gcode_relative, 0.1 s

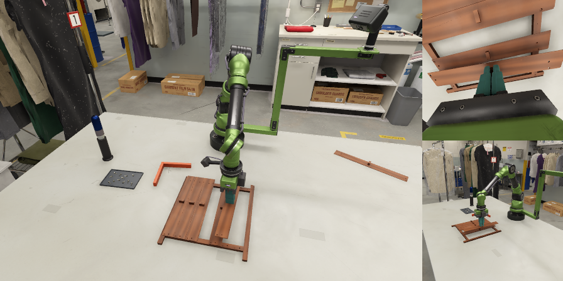R 418 90 64, 0 1 -100, -100 2 0, 7. Camera 987 174 691, -80 -21 -56, -24 97 -2

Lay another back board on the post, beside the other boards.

G91 G1 X-0.3 Y2.5 Z-6.0 A0.2 B0.3 C0.5 S0.0
